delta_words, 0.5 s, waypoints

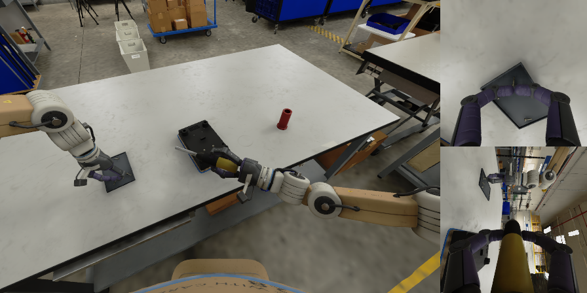R -31 416 301, -92 -2 38, 2 -100 -1, 23, tips 0 -22 130, 0 18 130. L -371 554 306, 0 100 0, -100 0 -1, 0, tips 0 10 126, 0 -7 126. Base. Head 0 50. Camera 574, 0 77 64, 100 0 0

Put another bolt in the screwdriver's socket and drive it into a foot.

R right 0 close 15t500520488i500471479 L right 1 down 13 near 2 tipaway 0 open 9t500504503i500494505 B500500500
